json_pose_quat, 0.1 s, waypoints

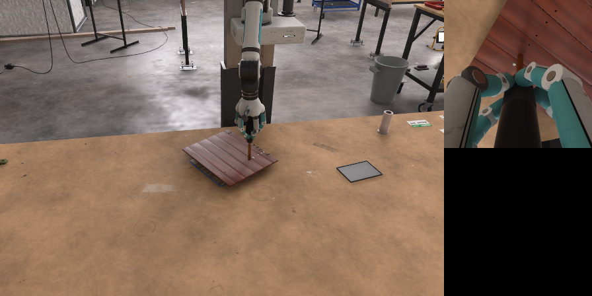R 629 -136 165, 1 5 -100, -97 -23 -2, 28, tips 0 -20 147, 17 -14 146, 20 11 145, -4 22 145, -20 2 145. Base. Camera 1743 -397 864, -82 11 -56, 14 99 0
{"arm": {"position": [0.629, -0.136, 0.165], "rotation": [0.022, -0.783, 0.621, 0.012], "gripper": 0.028, "thumb": [0.000, -0.020, 0.147], "index": [0.017, -0.014, 0.146], "middle": [0.020, 0.011, 0.145], "ring": [-0.004, 0.022, 0.145], "little": [-0.020, 0.002, 0.145]}, "base": [0.000, 0.000, 0.000]}

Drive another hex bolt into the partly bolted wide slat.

{"arm": {"position": [0.626, -0.136, 0.152], "rotation": [0.019, -0.783, 0.621, 0.012], "gripper": 0.012, "thumb": [0.000, 0.003, 0.132], "index": [-0.011, 0.000, 0.125], "middle": [-0.003, -0.011, 0.124], "ring": [0.010, -0.007, 0.124], "little": [0.010, 0.005, 0.125]}, "base": [0.000, 0.001, 0.000]}
